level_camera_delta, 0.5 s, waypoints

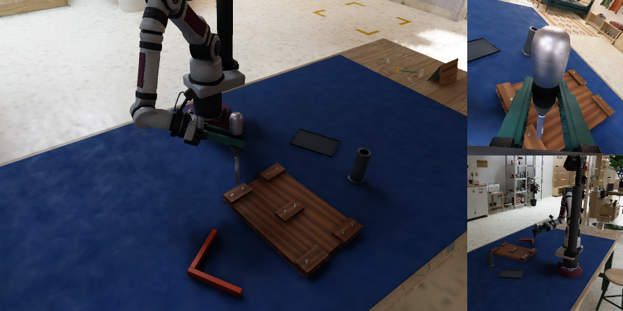R 18 555 708, 95 32 -1, 7 -24 -97, 29. Camera 741, 0 65 76, 100 -1 0

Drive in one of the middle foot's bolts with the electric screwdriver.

R519503484526501502471
